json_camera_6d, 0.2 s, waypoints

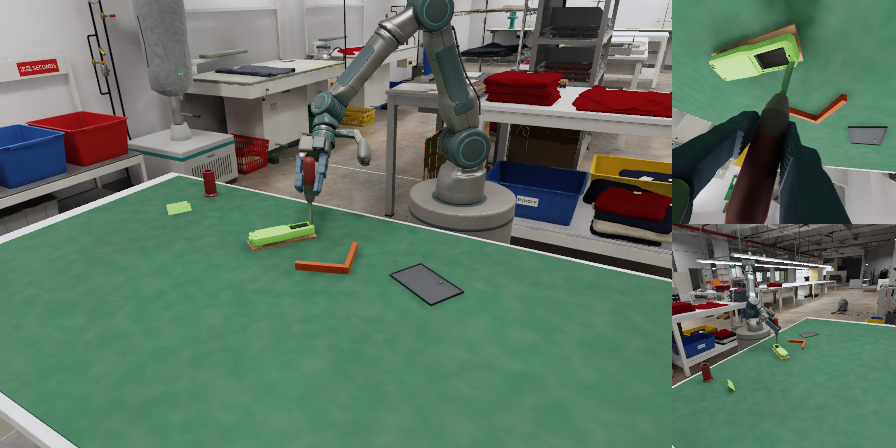R -56 -91 1235, -14 93 -33, 98 9 -17, 32. Base. Camera 588, -2 -90 -43
{"arm": {"position": [-0.056, -0.091, 1.235], "rotation": [0.127, 0.352, 0.927, 0.982, 0.087, -0.168], "gripper": 0.032}, "base": [0.000, 0.000, 0.000]}

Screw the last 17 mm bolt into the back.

{"arm": {"position": [-0.054, -0.082, 1.238], "rotation": [0.134, 0.350, 0.927, 0.982, 0.078, -0.171], "gripper": 0.020}, "base": [0.000, 0.000, 0.000]}
